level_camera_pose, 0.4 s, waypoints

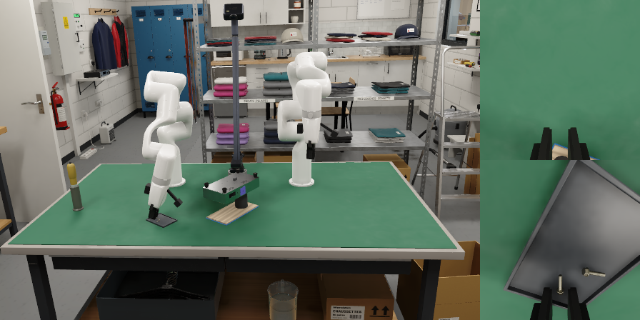R -392 766 1621, -30 95 6, -18 0 -98, 14. L 271 528 1640, 0 100 0, -26 0 -97, 14. Camera 797, -1 32 95, 100 3 0
R402691655470595506482500402014 L568632660500600500474500403014

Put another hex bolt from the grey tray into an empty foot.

R402692655470595506482500402000
